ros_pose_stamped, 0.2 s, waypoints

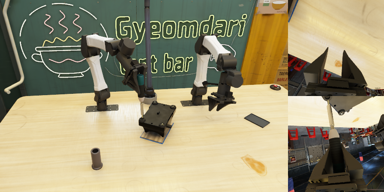R 354 -90 267, 69 50 -53, -58 81 0, 31. L 333 288 130, 26 -14 -96, -19 96 -19, 45. Camera 1266 -185 761, -86 10 -49, 12 99 1
right_pose: {position: {x: 0.3536, y: -0.0899, z: 0.2667}, orientation: {x: -0.267, y: 0.833, z: 0.150, w: 0.461}}
right_gripper: {position: 0.0314}
left_pose: {position: {x: 0.3325, y: 0.2879, z: 0.1299}, orientation: {x: -0.109, y: 0.983, z: -0.086, w: 0.121}}
left_gripper: {position: 0.0451}

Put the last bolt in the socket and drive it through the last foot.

right_pose: {position: {x: 0.3536, y: -0.0898, z: 0.2668}, orientation: {x: -0.267, y: 0.833, z: 0.150, w: 0.461}}
right_gripper: {position: 0.0216}
left_pose: {position: {x: 0.3308, y: 0.2980, z: 0.1222}, orientation: {x: 0.033, y: 0.995, z: -0.024, w: 0.093}}
